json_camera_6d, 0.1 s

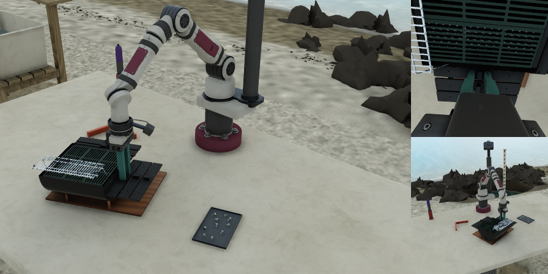R -235 104 1347, -1 87 49, 26 -47 84, 20. Camera 839, 1 -87 -49
{"arm": {"position": [-0.235, 0.104, 1.347], "rotation": [-0.965, -0.137, 0.222, 0.261, -0.468, 0.844], "gripper": 0.020}}

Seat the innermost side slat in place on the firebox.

{"arm": {"position": [-0.235, 0.104, 1.347], "rotation": [-0.966, -0.136, 0.220, 0.258, -0.468, 0.845], "gripper": 0.001}}
